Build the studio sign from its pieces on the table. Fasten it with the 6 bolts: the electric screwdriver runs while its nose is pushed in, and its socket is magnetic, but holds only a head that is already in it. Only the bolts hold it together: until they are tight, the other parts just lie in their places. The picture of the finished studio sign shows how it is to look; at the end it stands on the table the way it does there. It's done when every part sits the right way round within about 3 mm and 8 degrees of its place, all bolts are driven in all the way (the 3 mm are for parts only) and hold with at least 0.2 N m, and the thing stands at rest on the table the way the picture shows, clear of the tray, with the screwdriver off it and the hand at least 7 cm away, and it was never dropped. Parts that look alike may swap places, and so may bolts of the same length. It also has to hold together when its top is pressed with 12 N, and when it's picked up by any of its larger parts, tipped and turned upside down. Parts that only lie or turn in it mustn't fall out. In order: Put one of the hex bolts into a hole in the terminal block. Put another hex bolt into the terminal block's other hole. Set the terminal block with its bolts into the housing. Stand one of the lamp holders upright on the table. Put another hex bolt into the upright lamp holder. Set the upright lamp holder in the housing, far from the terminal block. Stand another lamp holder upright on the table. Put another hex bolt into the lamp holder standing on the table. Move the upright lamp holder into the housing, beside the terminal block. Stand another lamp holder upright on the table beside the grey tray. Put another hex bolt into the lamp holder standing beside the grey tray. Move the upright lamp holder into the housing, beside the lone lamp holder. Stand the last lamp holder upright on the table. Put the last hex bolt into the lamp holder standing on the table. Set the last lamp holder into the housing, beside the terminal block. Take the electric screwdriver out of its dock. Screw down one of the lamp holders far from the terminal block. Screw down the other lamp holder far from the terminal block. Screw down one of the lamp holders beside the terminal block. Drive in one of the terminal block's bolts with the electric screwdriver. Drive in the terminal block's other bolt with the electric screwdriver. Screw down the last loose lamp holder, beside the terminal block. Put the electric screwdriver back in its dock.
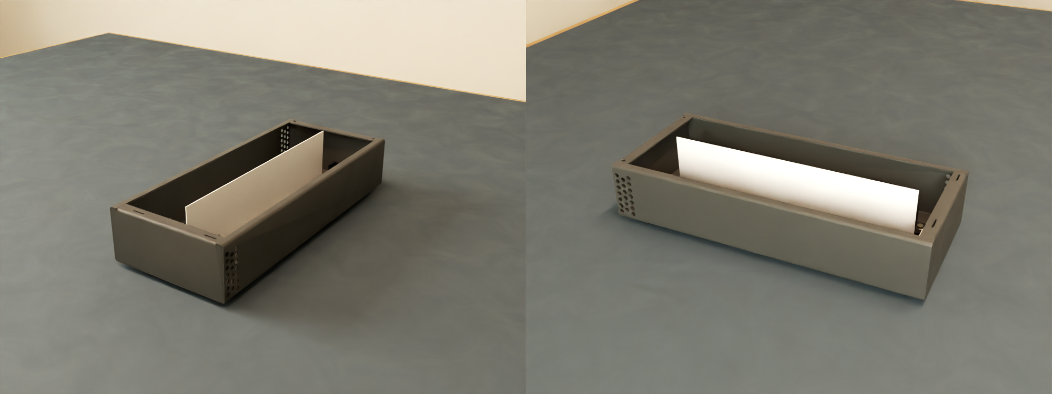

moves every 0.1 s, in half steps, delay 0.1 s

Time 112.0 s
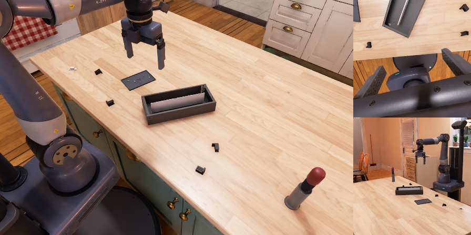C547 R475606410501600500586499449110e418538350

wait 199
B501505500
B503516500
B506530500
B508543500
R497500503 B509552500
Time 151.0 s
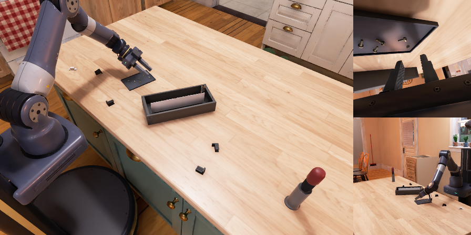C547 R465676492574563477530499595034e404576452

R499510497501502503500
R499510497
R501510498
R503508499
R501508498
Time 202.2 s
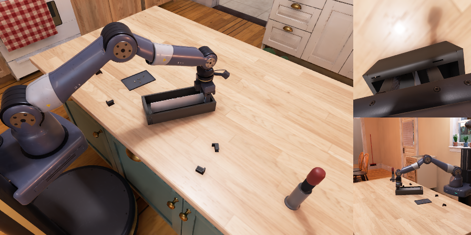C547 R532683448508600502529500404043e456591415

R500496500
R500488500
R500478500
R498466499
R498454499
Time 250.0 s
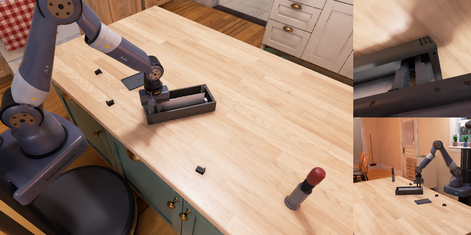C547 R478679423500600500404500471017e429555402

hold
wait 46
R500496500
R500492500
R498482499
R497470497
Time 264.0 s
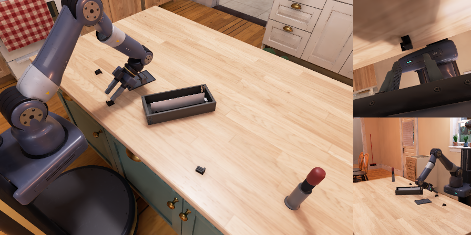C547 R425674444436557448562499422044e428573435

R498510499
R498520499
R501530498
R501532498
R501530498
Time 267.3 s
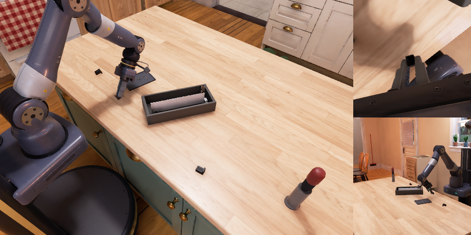C547 R437675447472580447548464420014e419565433

R564494519510516432500
R567498522514516432500
R571498527520518434500
R572498529527520438500
R574502530533522440500
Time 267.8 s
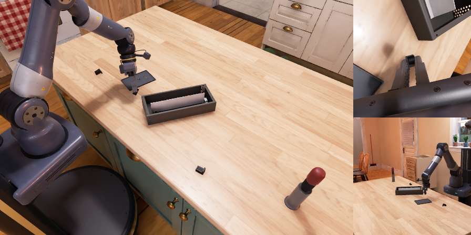C547 R455673453519588457508455411014e412559431

R572510529536520448500
R568520530538518458500
R556526527536516468500
R541528520529512478500
R526524511519508486500
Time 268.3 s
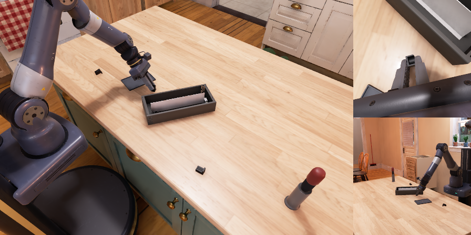C547 R473677462551583479477490403014e414561432

R512516503509504493497
R503508499503502497497
R501502498503500499497
R499500497500498500497
hold
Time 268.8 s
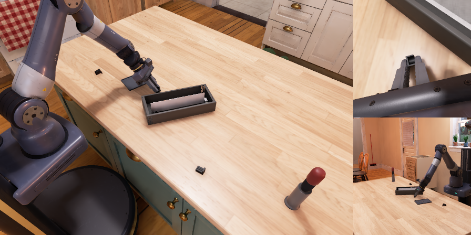C547 R477681464556581485473501404014e416563433

hold
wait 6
R501500498
R501502498
R501504498
R498504499
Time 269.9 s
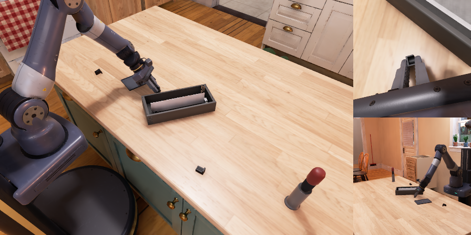C547 R477681464556581485473500404014e416563434

R498504499
R499506497
R499506497
R499498497
hold
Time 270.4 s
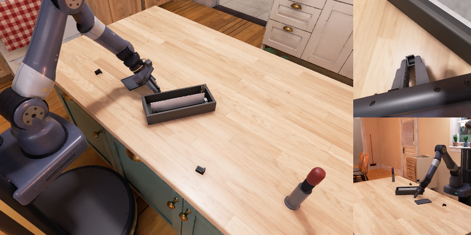C547 R477682464556581485473500404014e417564434

hold
hold
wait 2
R501500498500500500515
R501500498500502500507
hold
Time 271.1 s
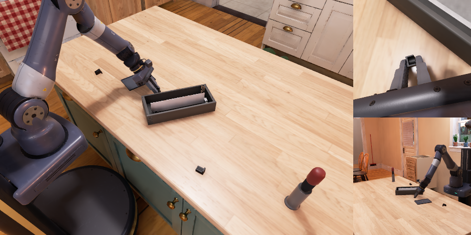C547 R477682464556581484473500404021e417564434

hold
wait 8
R499494497
R501488498
R501478498502500501500
R499466497503502503500
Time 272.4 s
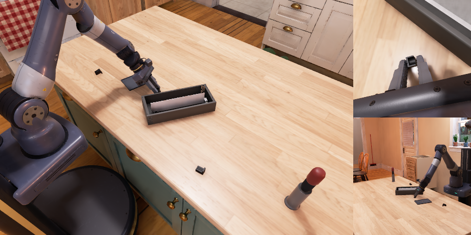C547 R477680463556582484472500404021e416563434

R494464498507508509500
R487470499512514518513
R478480506520522528500
R468488514529528539500
R463498521534530547500
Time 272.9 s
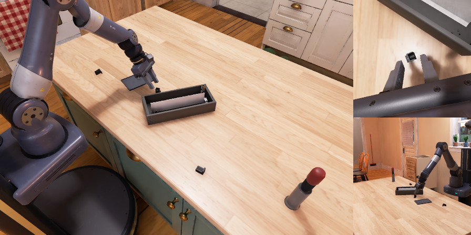C547 R473673464539591488459506409034e415558427

R460502526539530550500
R459504530544532550500
R458502532546532550500
R460502531546530549500
R466502529547532547500
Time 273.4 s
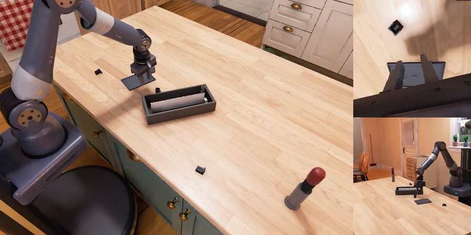C547 R462674472495598521431512428034e420556420

R468504529549536543500
R467506531548538540500
R474508530543538536500
R483512525537536531500
R489512515527530523500
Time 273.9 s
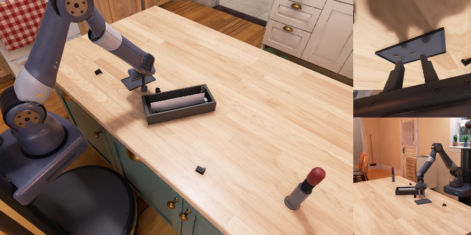C547 R454675480477574563409506460034e429560417

R494512508516522513500
R497508503508514506500
hold
R498500499
hold
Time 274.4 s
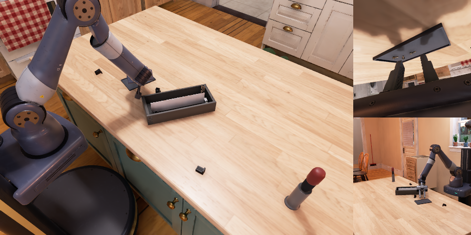C547 R453678482480564574404501474034e433564417

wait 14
R498498499500500500540
R498498499498494499540
R499496502496488498540
R498494504492480494540
R495492507485472489540
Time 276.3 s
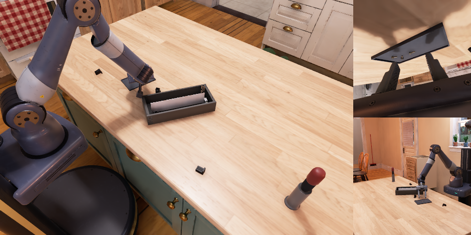C547 R453677483477566571405501468057e433564418

R497494507477464483540
R503498503470458478540
R508500501465456474500
R511502500461458470500
R513502501459462465500
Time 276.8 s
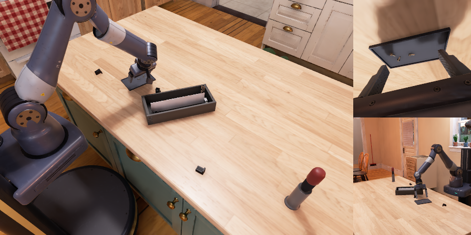C547 R453677484471587541424505435102e428563422

R514502502460466463500
R514502502465472465500
R514502504472478470500
R510502502478484475500
R506500501486488483500
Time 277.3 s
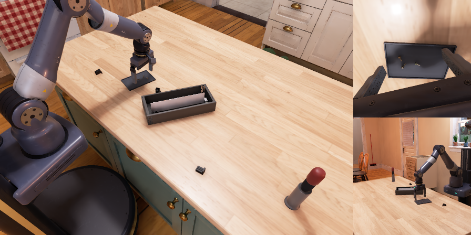C547 R457677485494600505445501416110e421564431

R503498499493494491500
R501498498497498497500
hold
hold
hold
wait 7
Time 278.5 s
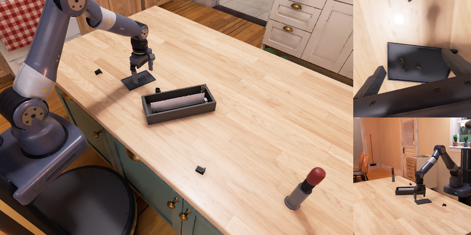C547 R458677485500600500449500414110e419565433

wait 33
R498500499499500502460
R500498500501502507460
R500498500505504513460
R500498500509506524460
R500500504513506534460
R501500507522506545460
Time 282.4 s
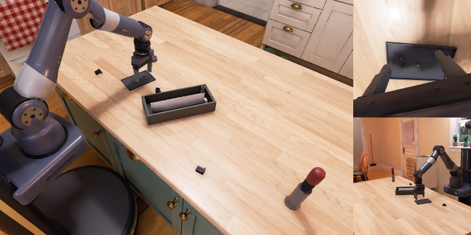C547 R458677486490599503447497416082e422566433

R502498512529506550460
R503496514535506550500
R503496514538506549500
R506496511535504539500
R507496509529504528500
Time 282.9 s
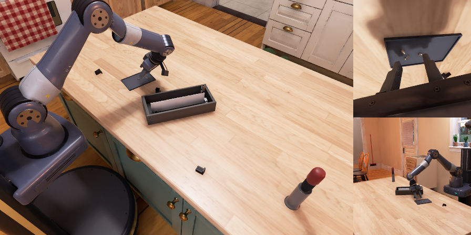C547 R458677489449581529444495417037e438577430

R506498507522504520500
R506500502516502513500
hold
hold
hold
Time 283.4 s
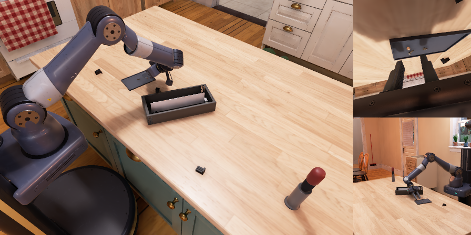C547 R460677491437565543443500418033e445584428

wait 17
R498500499500500500479
R498502499
R500506500499498502500
R498508499
R496510498
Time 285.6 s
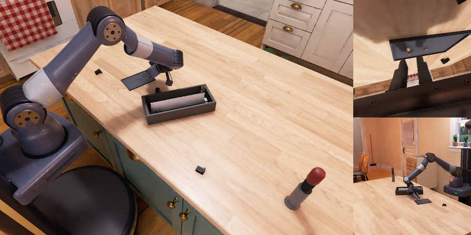C547 R460678491437565543444499417016e445585428

R498510499
R500508500
R498508499
R498508499
R498508499
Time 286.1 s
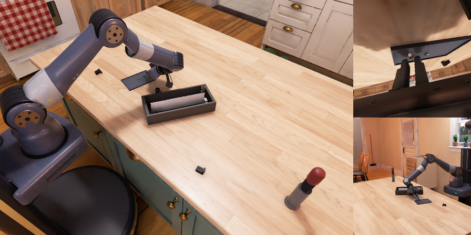C547 R460681491436565542444499417012e446587429

R498506499
R498504499
R498504499
R499504497
R499498497
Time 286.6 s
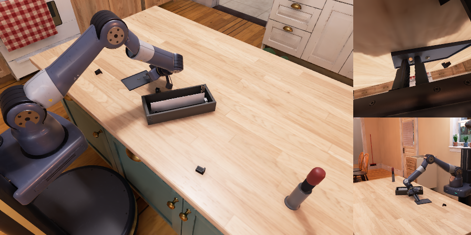C547 R460683491436564543444499417012e446588430

hold
hold
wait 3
R498498499500500500494
hold
hold
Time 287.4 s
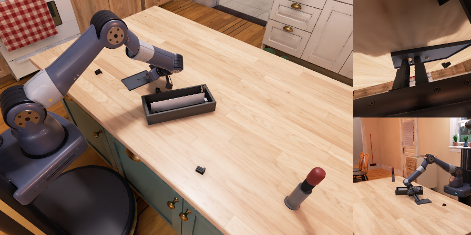C547 R460683491436564542444499417008e446588429

hold
hold
R501498498501500498497
hold
hold
hold
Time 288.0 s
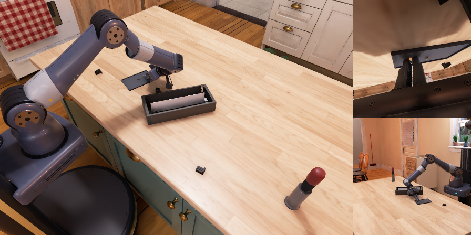C547 R460683491437565543444499417006e446588429

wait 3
R498494499
R499488497497502501500
R501480492489504500500
R504472486477506499500
R511468481464508497500
R517468477454514495500
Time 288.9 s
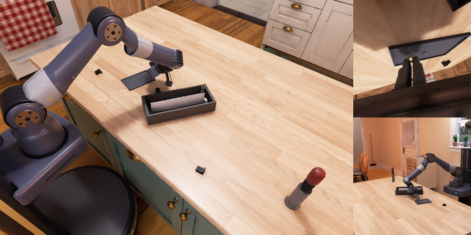C547 R460679490438569538441492419006e444585429

R523474473447520492500
R524480469441524490500
R522488468440528487500
R522490468440532483500
R524494469444532478500
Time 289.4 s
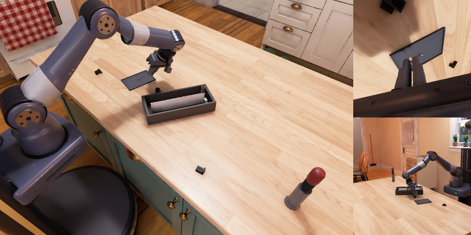C547 R466673483449586511425463445006e440580430

R524496471447532477500
R522498470448534473500
R522502470450536470500
R522502470455536467500
R521502472458536466500
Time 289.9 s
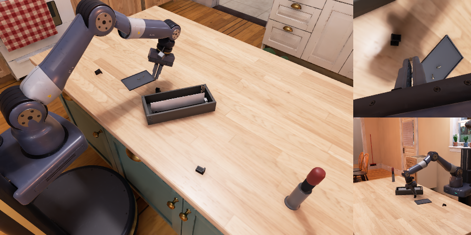C547 R473672475469593479406467492006e436581435

R517504477462532468500
R515508480467526470500
R509510484479518478500
R504510486487512485500
R500510489492504492500
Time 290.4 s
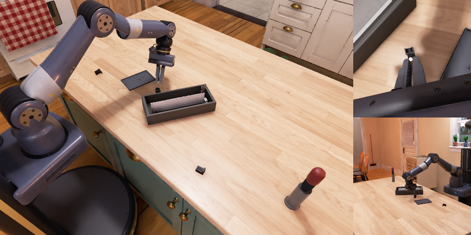C547 R478674469486589456403497525006e434584440

R501510494
R499504497501500498500
hold
hold
hold
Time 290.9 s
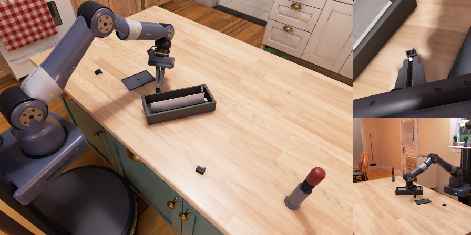C547 R478676468489588453404502527006e434585440

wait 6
R500502500
R500506500
R500508500
R500508500
R498508499
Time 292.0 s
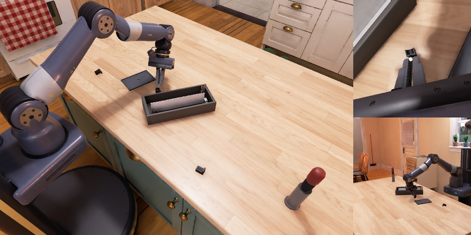C547 R478677468488588453404502527006e435586441

R498508499
R500508500
R500508500
R498508499
R498510499
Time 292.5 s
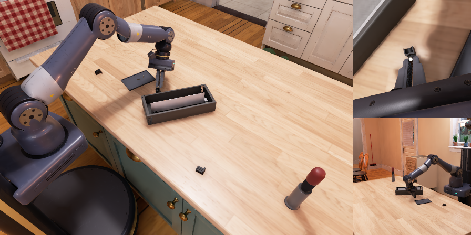C547 R478680469489588454404502527006e435587441

R500510500
R500508500
R498504499
hold
R499502497
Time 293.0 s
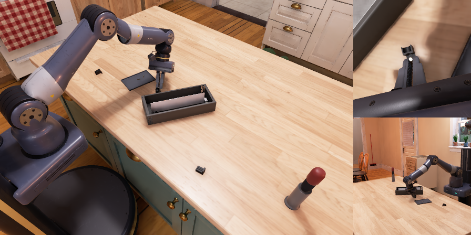C547 R478682469488588453404502527006e435589442

R497502497
R498502495
R500502496
R500502496
R498502495
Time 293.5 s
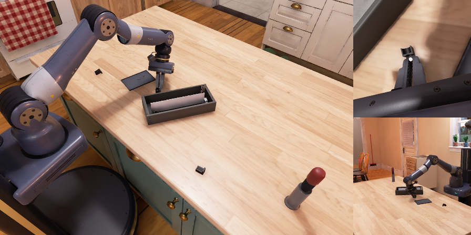C547 R478683468489588454404502527006e435589442

hold
R499504497
hold
R499500502
hold
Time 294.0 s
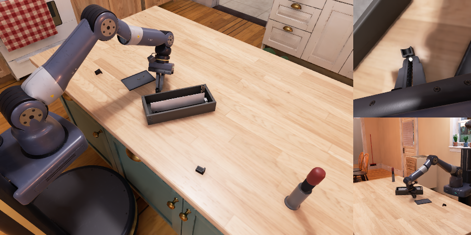C547 R478684468489588454404502527006e436589442

R498502499
R499504497
R499506497
hold
R501498498
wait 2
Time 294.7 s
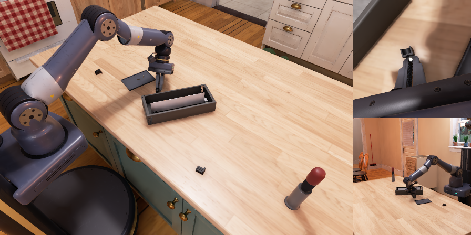C547 R478684468488588453404502527006e436589442

R498500499
hold
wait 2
R499498497500500500506
hold
hold
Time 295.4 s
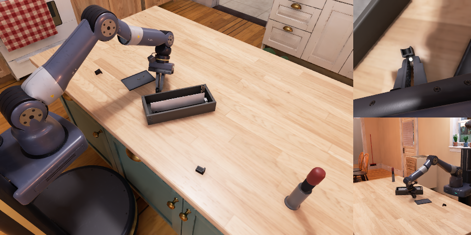C547 R478684468489588453404502527012e436589442

hold
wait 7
R498496499
R499490502
R499482502501498503500
R501474503505494504500
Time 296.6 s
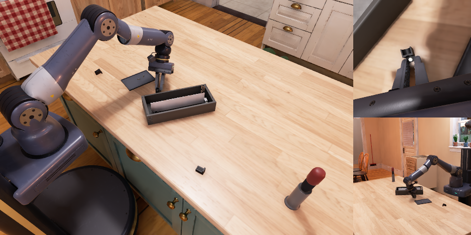C547 R478683469488588453404502527012e435589442

R501466503510484507500
R500462500513472510514
R499466497520460515500
R498472495523452517500
R497480492526446516500
